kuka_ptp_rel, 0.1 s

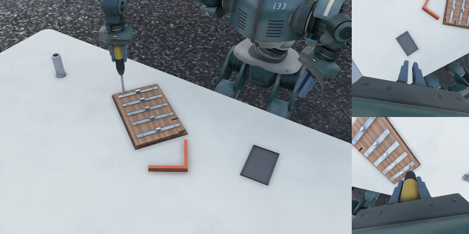R joints 97 71 -89 96 -87 98 -5, 447 -404 959, 0 1 -100, 50 -87 -1, 33. L joints 90 70 -62 125 -79 96 17, 384 250 1043, 24 -19 -95, -64 -77 -1, 12. Torso joints 335. Base. Camera 1266 363 1692, -62 -39 -68, -54 84 1

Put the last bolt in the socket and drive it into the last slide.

R: PTP_REL {A1 -0.30, A2 0.04, A3 -0.09, A4 0.05, A5 -0.14, A6 -0.36, A7 0.00}
R: GRIP(0.3)
